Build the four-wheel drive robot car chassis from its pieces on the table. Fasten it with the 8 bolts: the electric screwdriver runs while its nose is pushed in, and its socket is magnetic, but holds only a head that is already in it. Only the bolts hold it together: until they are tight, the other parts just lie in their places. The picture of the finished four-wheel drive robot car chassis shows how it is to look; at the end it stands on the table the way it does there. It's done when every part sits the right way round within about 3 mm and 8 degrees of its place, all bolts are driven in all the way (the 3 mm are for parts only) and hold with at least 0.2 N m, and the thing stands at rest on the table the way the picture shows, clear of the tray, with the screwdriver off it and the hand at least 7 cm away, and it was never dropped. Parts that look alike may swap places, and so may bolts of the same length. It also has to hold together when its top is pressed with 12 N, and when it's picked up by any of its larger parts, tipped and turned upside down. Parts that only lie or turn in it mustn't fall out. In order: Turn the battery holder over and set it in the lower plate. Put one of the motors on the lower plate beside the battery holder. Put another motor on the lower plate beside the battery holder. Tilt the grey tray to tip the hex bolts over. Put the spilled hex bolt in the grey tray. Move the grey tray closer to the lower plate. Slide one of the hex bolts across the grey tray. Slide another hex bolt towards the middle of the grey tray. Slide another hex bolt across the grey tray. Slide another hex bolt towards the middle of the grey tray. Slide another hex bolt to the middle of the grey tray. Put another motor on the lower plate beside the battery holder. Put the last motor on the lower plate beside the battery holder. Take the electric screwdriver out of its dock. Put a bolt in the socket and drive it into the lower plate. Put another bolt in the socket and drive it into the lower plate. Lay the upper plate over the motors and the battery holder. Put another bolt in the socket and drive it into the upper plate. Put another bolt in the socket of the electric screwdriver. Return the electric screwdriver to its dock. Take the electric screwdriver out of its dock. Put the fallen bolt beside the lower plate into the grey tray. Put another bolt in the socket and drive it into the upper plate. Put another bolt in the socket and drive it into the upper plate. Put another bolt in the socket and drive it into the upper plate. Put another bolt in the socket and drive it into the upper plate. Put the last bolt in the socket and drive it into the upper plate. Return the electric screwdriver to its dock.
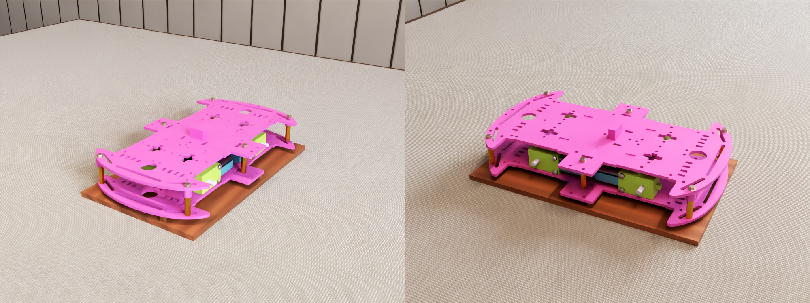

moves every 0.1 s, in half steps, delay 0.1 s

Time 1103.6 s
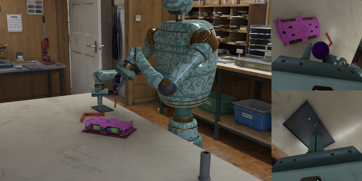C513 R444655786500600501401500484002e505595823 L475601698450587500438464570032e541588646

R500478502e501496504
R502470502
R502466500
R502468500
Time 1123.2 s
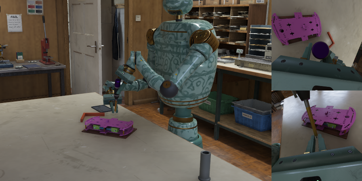C513 R473640715519550416403499477012e525612796 L475607700450587500438464570032e543590647

hold
hold
hold
hold
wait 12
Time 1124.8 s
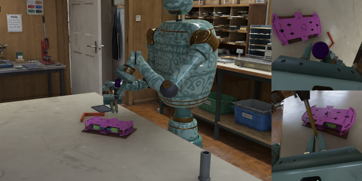C513 R473640715519550416403499477012e525612796 L475607700450587500438464570032e543590647

hold
hold
hold
hold
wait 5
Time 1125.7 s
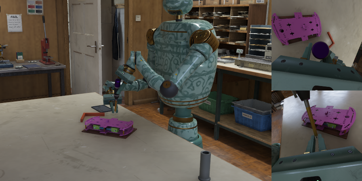C513 R473640715519550416403499477012e525612796 L475607700450587500438464570032e543590647

hold
hold
hold
hold
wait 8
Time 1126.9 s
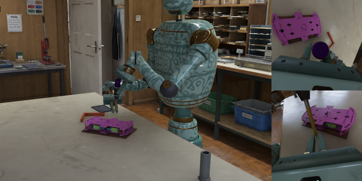C513 R473640715519550416403499477012e525612796 L475607700450587500438464570032e543590647

hold
hold
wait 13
R501498504 L502494498
R495486521 L501480492498504502500
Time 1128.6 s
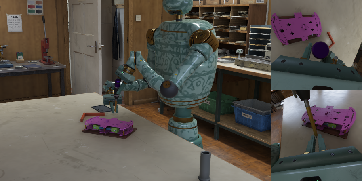C513 R473640716519550416403499477012e525612797 L475607700450587500438464570032e543590647

R492476538500498502500 L496466488496510503500
R494476537498492516500e500494526 L477466497490526503500
R498482525497486531500 L457476507483542505500
R502490502496480543500 L447480510479552507500
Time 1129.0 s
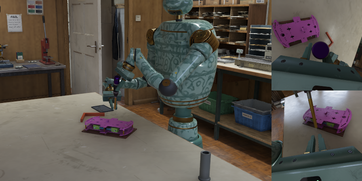C513 R472636722518551416404490473012e526610802 L472601699448586503450468581032e539585645

R508500485498474553500 L445482512479554507500
R509504476496474555500e522510470 L445484512479554507500
R506504473496474555503 L446484514479554509500
R506504475496474555500 L446484514479554509500
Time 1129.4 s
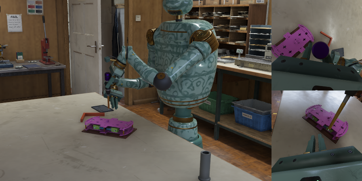C513 R473636718512556418426450455015e530612797 L458598701447584511494483598032e533578646

R508504474496474555495 L446488514479554509500
R509504476496474555500e526504474 L450500516479550507500
R507504477496474555500 L457512513483544507500
R509502478499474557500 L475522508491526505500
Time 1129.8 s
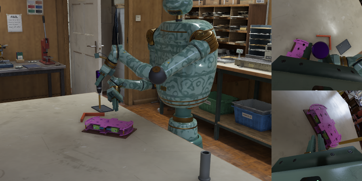C513 R475638713504557418465424446010e535613792 L446598704448583519532499595032e527572650

R509502478498474555500 L492528503496508503500
R509500480500472555500 L502518502
R507500483504472554500e517500489
R507500483506472554500 L502498500
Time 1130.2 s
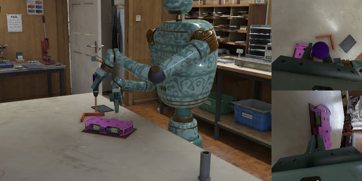C513 R476638709498558418506418442010e539613790 L445602704448583519536501593032e528573650

R508498485506472554500
R506498485508472553500
R504498485508470555500
R506498485508470555500
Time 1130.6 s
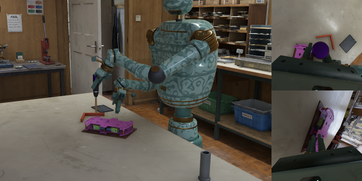C513 R477638705490560421556437446010e540613790 L445602704448583519536501593032e528573650

R506498485510472553500e508500501
R506498485510472553500
R508496485508472553500
R508496487510472553500
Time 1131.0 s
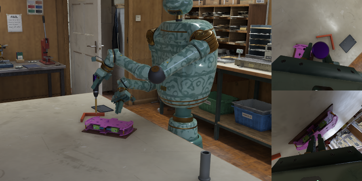C513 R478638702484560422583466456010e540613792 L445602704448583519536501593032e528573650

R506498487512470553500
R506498485514470550500
R505498483516470552500
R506498485518470550500e488500504
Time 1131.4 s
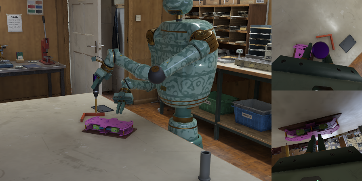C513 R479638699477560424597506476010e538612795 L445602704448583519536501593032e528573650

R506498485520470550500
R506498485520470550500
R506498487519470548500
R506498487522472549500
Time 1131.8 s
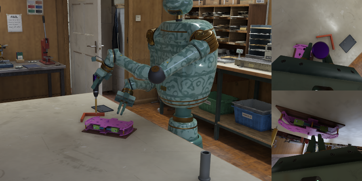C513 R480637695471562427587549506010e533612796 L445602704448583519536501593032e528573650

R506498485522472549500
R508496485522470549500
R506496485522470549500
R506496485521470547500
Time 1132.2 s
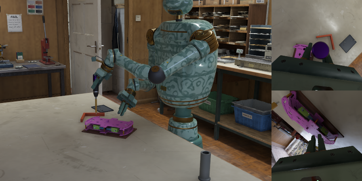C513 R481637691463561430558574534010e529612796 L445602704448583519536501593032e528573650

R506496485523470547500
R508498487525470547500
R508498487527470546500e478500489
R506498487531470544500
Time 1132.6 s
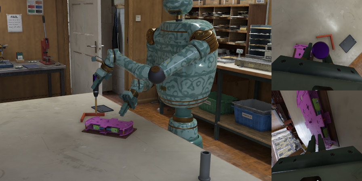C513 R482636688457560433518579559010e523612794 L445602704448583519536501593032e528573650

R506498485531470544500
R506500487531472542500
R506500487533472542500
R508498485533472542500
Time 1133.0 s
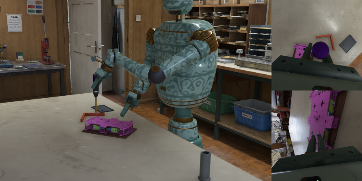C513 R483636685452561437483564575010e516611790 L445602704448583519536501593032e528573650

R506498485535470543500
R506498485535472543500
R508496485533472542500
R508498485533470542500
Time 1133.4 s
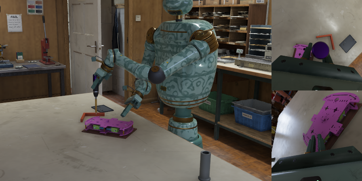C513 R485635681445560442446527580010e510610785 L445602704448583519536501593032e528573650

R508504485530472540500
R504516489521480529500
R503524493513490516500
R502516500505496505500
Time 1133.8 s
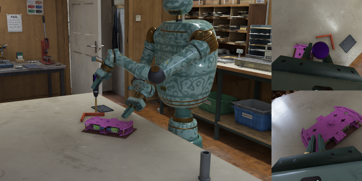C513 R486639678440557443431499572010e507609781 L445602704448583519536501593032e528573650

R502504500
hold
hold
hold
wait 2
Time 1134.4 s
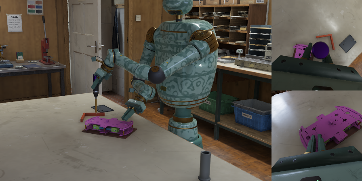C513 R486639678440557443430499572010e506609781 L445602704448583519536501593032e528573650

hold
hold
hold
hold
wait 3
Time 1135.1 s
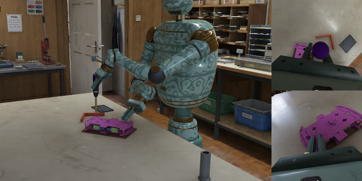C513 R486639678440557443430499572010e506609781 L445602704448583519536501593032e528573650

hold
hold
hold
hold
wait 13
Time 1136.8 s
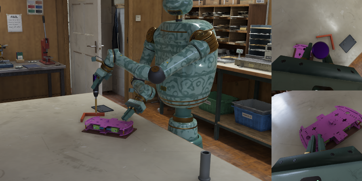C513 R486639678440557443430499572010e506609781 L445602704448583519536501593032e528573650

hold
hold
hold
hold
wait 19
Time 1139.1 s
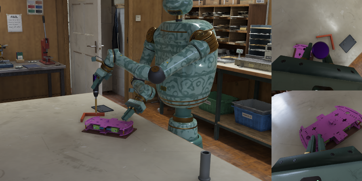C513 R486639678440557443430499572010e506609781 L445602704448583519536501593032e528573650

hold
hold
hold
hold
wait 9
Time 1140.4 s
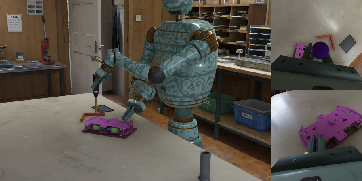C513 R486639678440557443430499572010e506609781 L445602704448583519536501593032e528573650

hold
hold
hold
hold
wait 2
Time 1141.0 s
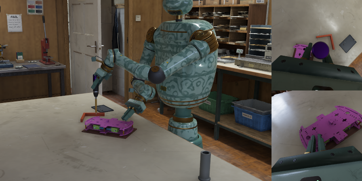C513 R486639678440557443430499572010e506609781 L445602704448583519536501593032e528573650

hold
hold
hold
hold
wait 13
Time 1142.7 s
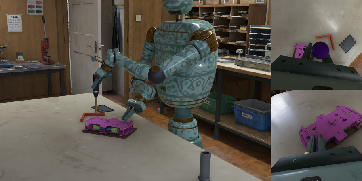C513 R486639678440557443430499572010e506609781 L445602704448583519536501593032e528573650

hold
hold
hold
hold
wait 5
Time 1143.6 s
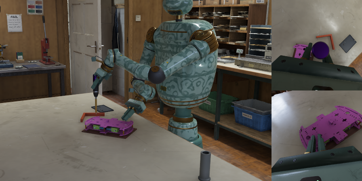C513 R486639678440557443430499572010e506609781 L445602704448583519536501593032e528573650

hold
hold
hold
hold
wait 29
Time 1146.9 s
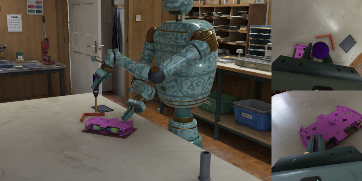C513 R486639678440557443430499572010e506609781 L445602704448583519536501593032e528573650

hold
hold
hold
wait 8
L502498500
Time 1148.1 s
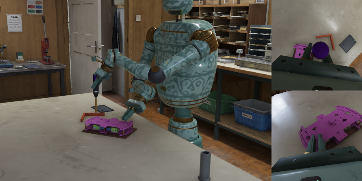C513 R486639678440557443430499572010e506609781 L445602704448583519536501593032e528573650

R500502502 L504504501
R500506502 L504508501
R500508502 L504508499
R500508502 L504508499
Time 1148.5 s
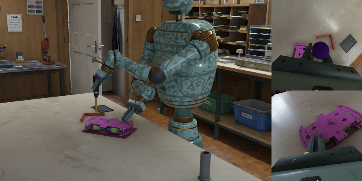C513 R486641678440556443430499572010e506609781 L446604704448583519536501593032e529574650

R500508502 L502506502
R500508502 L500504502
hold
L502500500
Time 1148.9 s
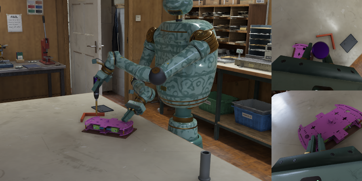C513 R486641678440556443430499572010e506609781 L446606704448583519536501593032e529575650

R500506500
hold
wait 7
L500500500
hold
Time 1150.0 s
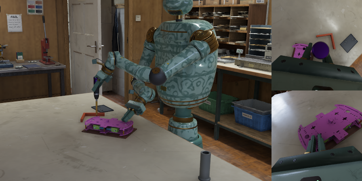C513 R486641678440556443430499572010e506609781 L446606704448583519536501593032e529575650

hold
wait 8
L500500498
hold
hold
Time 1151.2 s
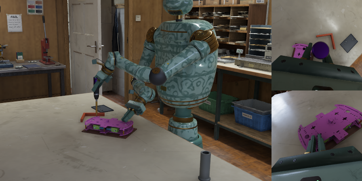C513 R486641678440556443430499572010e506609781 L446606704448583519536501593032e529575650

hold
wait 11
L500502500
L500504500
hold
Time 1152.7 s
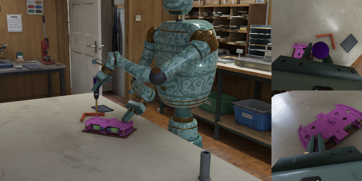C513 R486641678440556443430499572010e506609781 L446606704448583519536501593032e529576650

L498506498
hold
L497502496
hold
